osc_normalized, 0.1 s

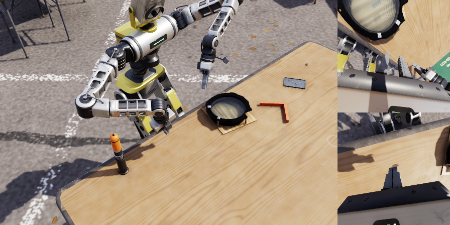R 357 -243 94, -11 25 -96, 20 95 22, 0. L 368 29 193, 15 -40 -91, 40 -81 42, 24. Base. Camera 1128 -946 1188, -53 50 -68, 74 67 -8

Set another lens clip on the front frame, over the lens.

[0.005, 0.068, 0.023, 0.053, 0.052, -0.080, 1.00, 0.005, -0.027, -0.025, -0.021, -0.007, -0.010, 0.56, 0.000, 0.000, 0.000]
